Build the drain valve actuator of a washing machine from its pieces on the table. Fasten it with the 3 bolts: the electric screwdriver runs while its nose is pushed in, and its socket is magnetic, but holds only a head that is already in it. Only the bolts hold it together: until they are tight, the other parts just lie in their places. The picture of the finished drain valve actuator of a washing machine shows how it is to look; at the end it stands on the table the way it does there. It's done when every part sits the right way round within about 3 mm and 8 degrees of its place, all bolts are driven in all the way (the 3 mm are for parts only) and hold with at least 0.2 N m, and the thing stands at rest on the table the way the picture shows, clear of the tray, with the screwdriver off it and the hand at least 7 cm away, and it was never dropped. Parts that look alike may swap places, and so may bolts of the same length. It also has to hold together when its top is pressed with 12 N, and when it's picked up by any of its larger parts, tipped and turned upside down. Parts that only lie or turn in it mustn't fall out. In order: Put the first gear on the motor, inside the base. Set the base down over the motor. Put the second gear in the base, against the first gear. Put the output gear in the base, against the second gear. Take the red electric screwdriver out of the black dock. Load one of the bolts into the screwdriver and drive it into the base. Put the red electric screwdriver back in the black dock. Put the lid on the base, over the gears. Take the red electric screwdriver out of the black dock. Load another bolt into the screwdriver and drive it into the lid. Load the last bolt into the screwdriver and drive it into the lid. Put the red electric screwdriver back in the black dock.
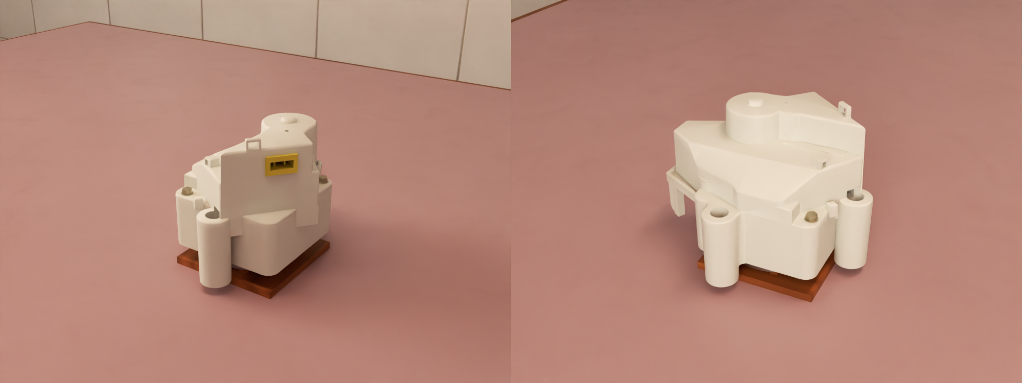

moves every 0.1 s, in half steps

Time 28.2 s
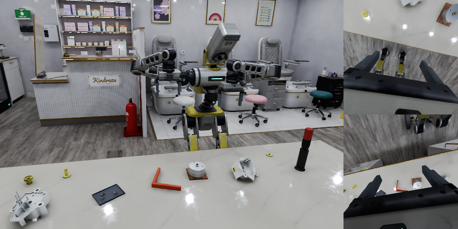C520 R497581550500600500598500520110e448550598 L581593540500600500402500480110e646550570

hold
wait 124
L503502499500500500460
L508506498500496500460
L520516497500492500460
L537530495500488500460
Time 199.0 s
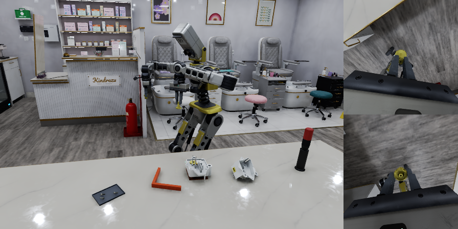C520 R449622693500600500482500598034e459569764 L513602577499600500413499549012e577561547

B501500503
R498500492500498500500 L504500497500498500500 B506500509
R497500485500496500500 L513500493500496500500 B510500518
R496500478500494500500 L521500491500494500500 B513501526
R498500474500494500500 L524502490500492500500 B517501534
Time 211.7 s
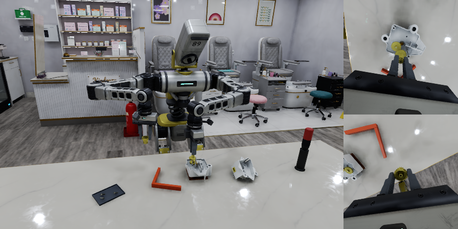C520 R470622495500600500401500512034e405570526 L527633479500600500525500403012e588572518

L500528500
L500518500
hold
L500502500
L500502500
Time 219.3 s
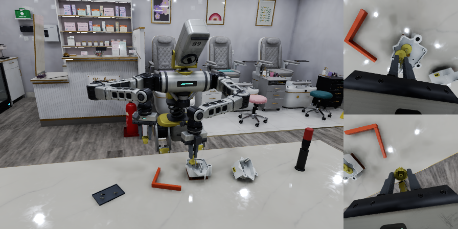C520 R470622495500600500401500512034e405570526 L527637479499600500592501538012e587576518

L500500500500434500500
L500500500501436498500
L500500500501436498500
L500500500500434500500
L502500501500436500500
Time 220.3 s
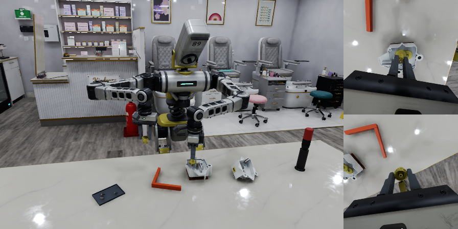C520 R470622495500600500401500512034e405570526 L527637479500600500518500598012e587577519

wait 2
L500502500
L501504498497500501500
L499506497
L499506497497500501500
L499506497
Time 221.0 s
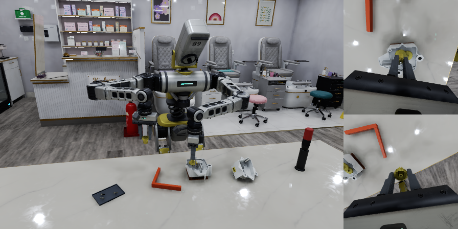C520 R470622495500600500401500512034e405570526 L527638479500600499518501598012e588578519

L499506497
hold
hold
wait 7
L500500500500500500500
L499498502503500499500
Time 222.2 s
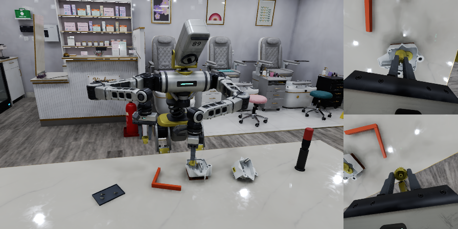C520 R470622495500600500401500512034e405570526 L527639479500600499518501598012e588578519

hold
L499500502500500500514
L500500500500500500505
hold
L500488500
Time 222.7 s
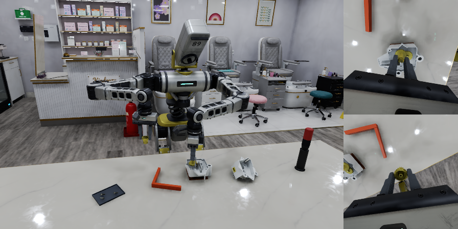C520 R470622495500600500401500512034e405570526 L527639479500600500518500598017e587578519

L499474502
L500468500
L500468500
L502478501
hold
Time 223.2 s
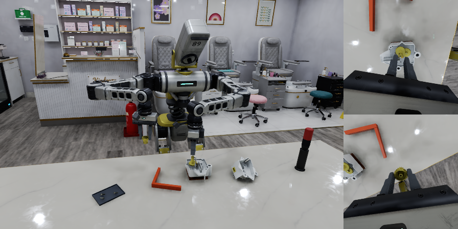C520 R470622495500600500401500512034e405570526 L527631479500600500518500598017e588575518

L500500500
hold
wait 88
R508500498 L507496504
R520500492 L518492509500498500500
R539502487500498500500 L537484520500496500500e543486509
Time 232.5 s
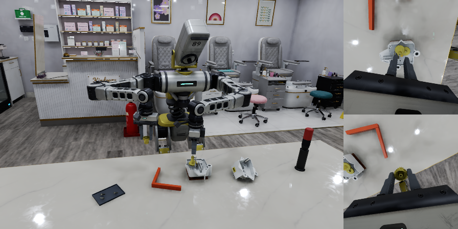C520 R472622494500600500401500512034e406571524 L529631480500600500517500599017e590574519

R558502481500496500500 L554478531500494500500
R577504475500496500500 L567472540500492500500
R588504470500496500500 L577468546500492500500
R594504469498496499500 L584464547500492500500
R594504469498496499500 L584466547502490501500
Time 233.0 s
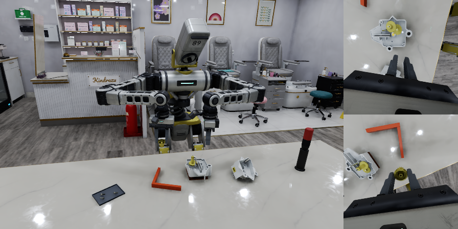C520 R493623487499600501400499508034e424572507 L548623491500600499510501599017e611570526

R594504469498496499500 L583466549503490499500
R594504469498496499500 L583466549501492498500
R592502468498494499500 L583466549501492498500
R590502467 L585466550503490499500
R582502469498496499500 L585466550502490501500
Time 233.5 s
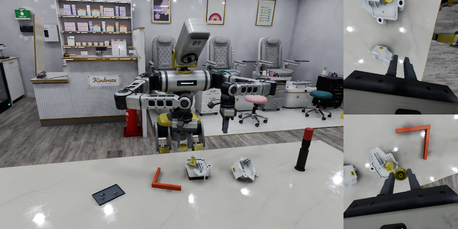C520 R518624478499600500400499504034e449573497 L570614504500600499501501600017e631566543

R570502476 L586464551502490501500
R550500483499498497500 L585464550501492498500
R531500489501498498500 L584466547501492498500
L575468542500492500500
R503500499 L563474538502492501500
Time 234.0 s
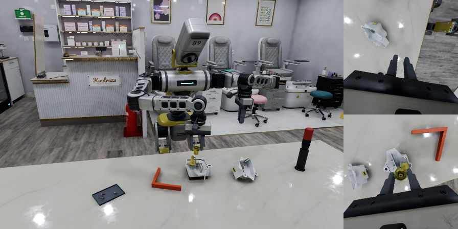C520 R530624474500600501400500502034e461573495 L593604517499600499493501600017e645564566

R500500500 L545482526
L528488515501498498500
L512494507
L504498502
hold
hold
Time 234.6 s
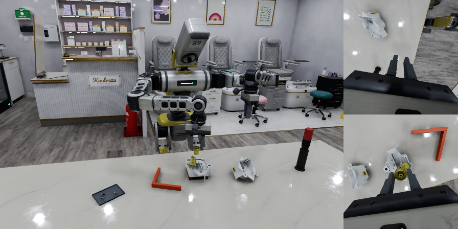C520 R530624474500600500400500502034e461573495 L600601521500600499491501600017e647563574

L500500500
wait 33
R500506500
R500516500500502500500
R500520500
R501518498
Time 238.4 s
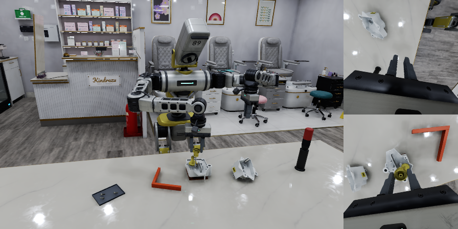C520 R530627474500600500400500503034e461574495 L600601521500600500491500600017e647563574

R501514498
R500512500
hold
hold
R500500500
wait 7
R500502500
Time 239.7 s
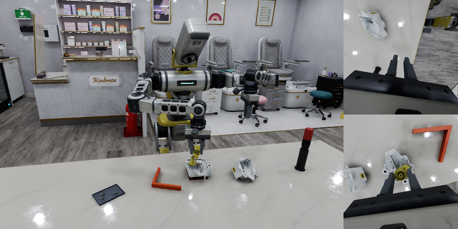C520 R530629474500600500400500503034e461576495 L600601521500600500491500600017e647563574

R500512500
R499522502
R500526500
R500526500
R500516500
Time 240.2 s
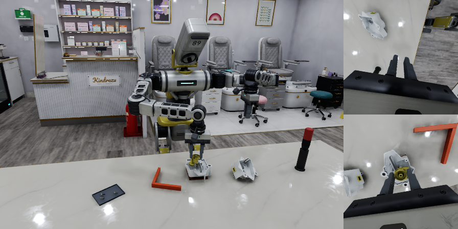C520 R530635474500600500400500503034e461578496 L600601521500600500491500600017e647563574

R500506500
R501502498
R501504498
R501504498
R501506498
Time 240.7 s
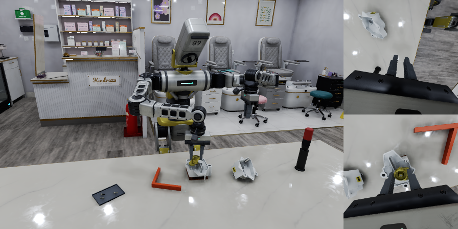C520 R530636474500600501400500503034e462579496 L600601521500600500491500600017e647563574

R501504498500496500500
R501502498500492500500
R501502498499496502500
R501502498500504500500
R501500498500508500500
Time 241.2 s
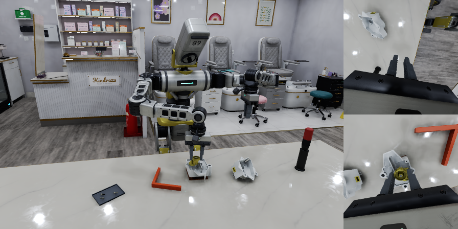C520 R530637474499600501400499502034e462579496 L600601521500600500491500600017e647563573

R501500498500510500500
R501500498500508500500
R501502498498506499500
R501502498498500499500
R501504498500494500500
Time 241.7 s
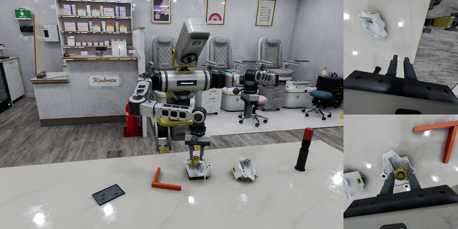C520 R530637474499600501400499505034e462579496 L600601521500600500491500600017e647563573

R501504498500494500500
R501502498
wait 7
R500502500
R499506502498500499500
R499508502
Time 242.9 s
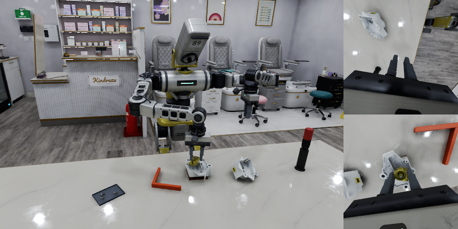C520 R530638474499600500400499503034e462580496 L600601521500600500491500600017e647563574

R500508500
hold
hold
hold
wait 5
R500504500500500500514
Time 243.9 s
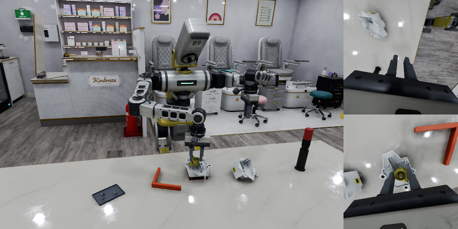C520 R530638474500600500400500503035e462580496 L600601521500600500491500600017e647563574

R500504500500500500510
hold
hold
R500494500
R500482500
R500472500
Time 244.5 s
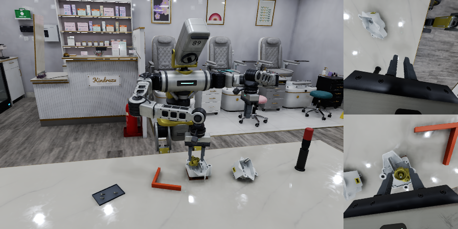C520 R530637474500600500400500503044e462579496 L600601521500600500491500600017e647563574

R500470500
R500474500
R500484500
hold
hold
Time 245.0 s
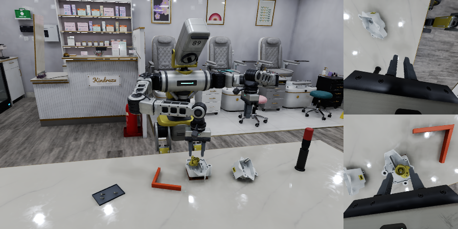C520 R530632474500600500400500503044e462577495 L600601521500600500491500600017e647563574

hold
hold
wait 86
L503498499500498500537
L512494495500494500500
L524488490500488500500
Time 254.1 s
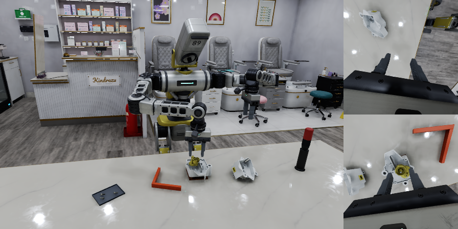C520 R530632474500600500400500503044e462577495 L602600521500600500487500599054e647563574

L540480481500480500500
L555472473500472500500
L567468468500468500500
L572468466500464500500
L575474465500464500500e497488496
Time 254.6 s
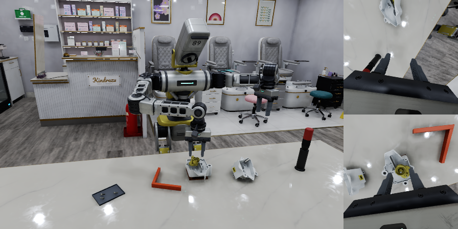C520 R530632474500600500400500503044e462577495 L618593512499600500460500591054e647562575

Re498494499 L575480465500464500500
L573486464499464497500
L573494464499462497500
L575502465500462500500
L577506466500464500500
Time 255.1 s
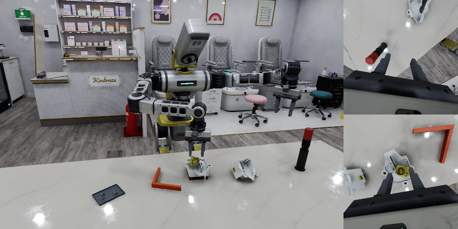C520 R530632474500600500400500503044e462576495 L639591503499600500431499572054e646560571

L577512466499464497500
L575518465499464497500
L574522463498464499500
L573526464500464500500
L568528466501466498500
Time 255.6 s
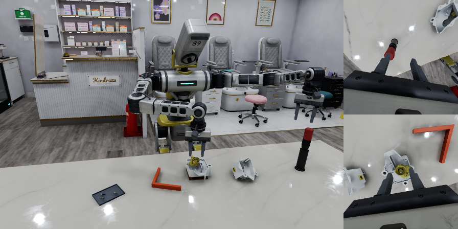C520 R530632474500600500400500503044e462576495 L658595495499600500412499547054e643560562

L559526470499472497500
L541518479499480497500
L524510488499488497500
hold
hold
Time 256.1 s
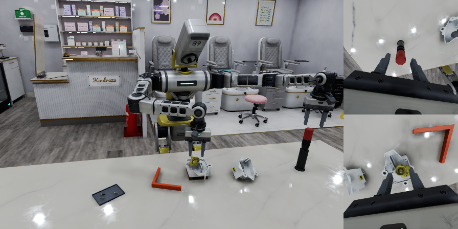C520 R530632474500600500400500503044e462576495 L667599490500600500405500532054e639560554

hold
hold
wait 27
L500502500500498500500
L502504505500492500500
L501510514500486500500
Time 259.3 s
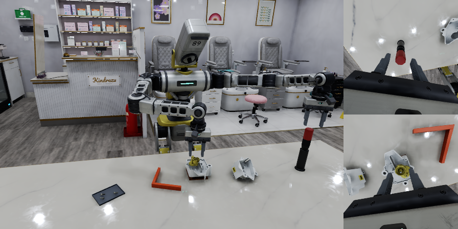C520 R530632474500600500400500503044e462576495 L667600491501600500404501528054e639560555

L502524522499478502500
L504538527499474502500
L504548518500482500500
L501556507
L498560499
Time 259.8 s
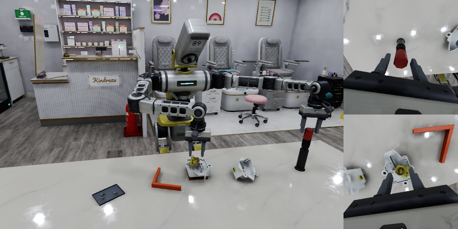C520 R530632474500600500400500503044e462576495 L668612495500600500401500514054e643565562

L500558500
L500550500
L500542500
L500532500
L500522500
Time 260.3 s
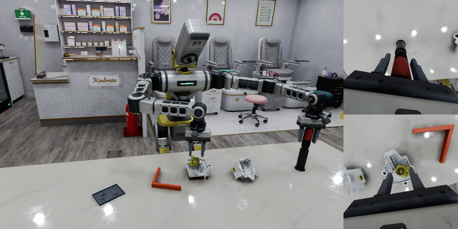C520 R530632474500600500400500503044e462576495 L668624495500600500401500514054e643570563

L500510500
hold
hold
L500500500500500500493
hold
L500500500500500500493
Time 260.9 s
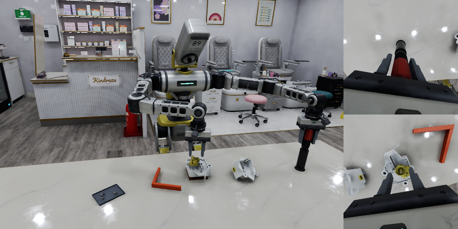C520 R530632474500600500400500503044e462576495 L668624495500600500401500514047e643570563

hold
L500500500500500500493
hold
L500500500500500500493
hold
